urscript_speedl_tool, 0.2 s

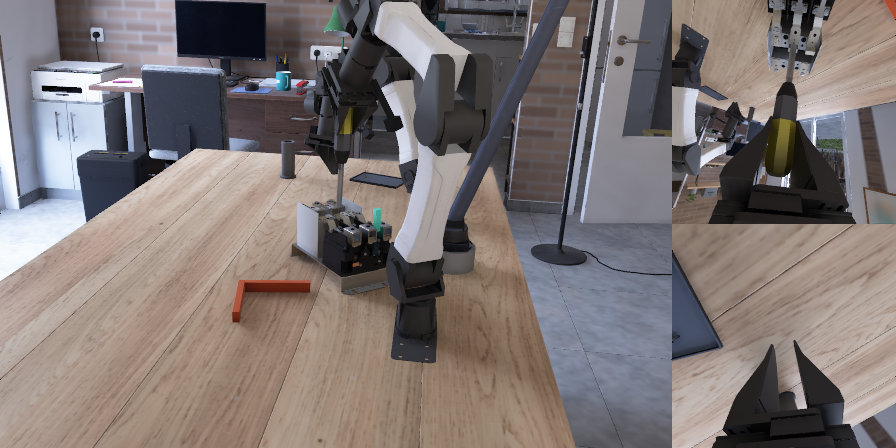R 15 494 1864, -13 97 -19, -43 -22 -87, 25. L 27 257 1273, -29 78 56, -90 -1 -44, 30. Camera 1302, 1 33 94, 100 -3 0

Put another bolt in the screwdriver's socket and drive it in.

speedl(in_tool([0.027, -0.189, -0.046, 0.37, -0.01, -0.32]), a=5) # right
rq_move(169) # right
speedl(in_tool([0.000, 0.000, 0.000, 0.00, 0.00, 0.00]), a=5) # left
rq_move(187) # left
